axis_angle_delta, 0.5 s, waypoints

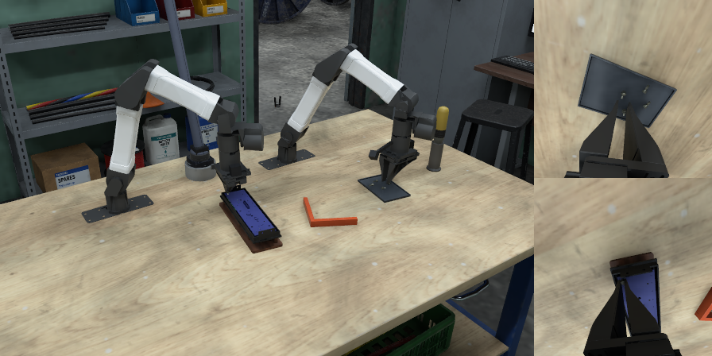R 225 -25 63, 2 4 -100, 16 99 4, 6. L 394 439 36, -1 0 -100, -100 -4 1, 15. Camera 1456 -687 853, -74 48 -48, 54 84 0

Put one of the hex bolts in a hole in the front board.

right position: 0.0 0.0 0.0; gripper: 2.1
left position: 0.0 0.0 0.0
